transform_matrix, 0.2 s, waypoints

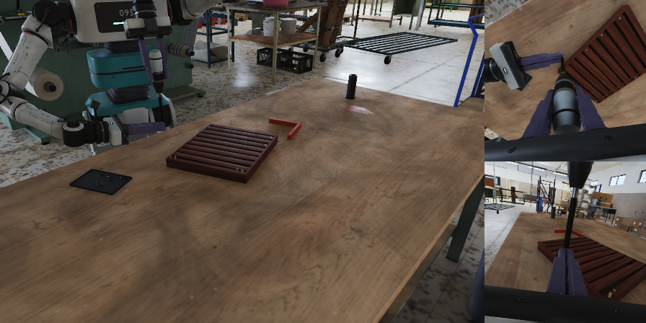R 439 -10 100, 0 99 -11, 100 0 0, 2. L 444 -1 266, 34 0 -94, 0 100 0, 37. Base. Camera 1524 -322 559, -77 44 -47, 49 87 0
right matrix: -0.005 1.000 0.001 0.439 0.105 -0.001 0.994 -0.010 0.994 0.005 -0.105 0.100; gripper: 0.002
left matrix: -0.941 0.001 0.338 0.444 0.001 1.000 0.002 -0.001 -0.338 0.002 -0.941 0.266; gripper: 0.037
base: 0.000 0.000 0.000

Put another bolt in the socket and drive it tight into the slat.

right matrix: -0.007 1.000 -0.002 0.439 0.107 0.003 0.994 -0.011 0.994 0.007 -0.107 0.101; gripper: 0.000
left matrix: -0.939 0.000 0.343 0.445 0.004 1.000 0.008 -0.001 -0.343 0.009 -0.939 0.262; gripper: 0.000
